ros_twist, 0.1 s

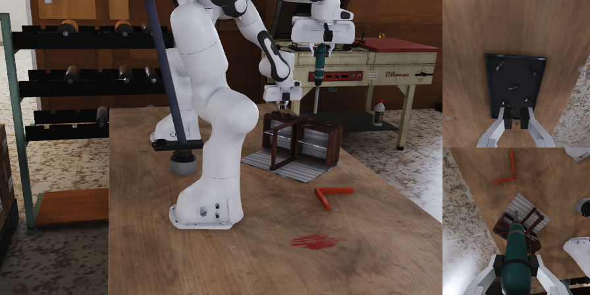R 435 -150 451, 0 0 -100, -97 26 0, 30. L 596 599 63, -1 1 -100, 100 6 -1, 10. Camera -231 -1581 674, 22 91 -34, 98 -22 3

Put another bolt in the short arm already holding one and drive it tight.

right_twist: {linear: {x: 0.000, y: 0.000, z: 0.000}, angular: {x: 0.00, y: 0.00, z: 0.00}}
right_gripper: {position: 0.000}
left_twist: {linear: {x: -0.014, y: 0.002, z: -0.005}, angular: {x: 0.02, y: 0.02, z: -1.19}}
left_gripper: {position: 0.010}
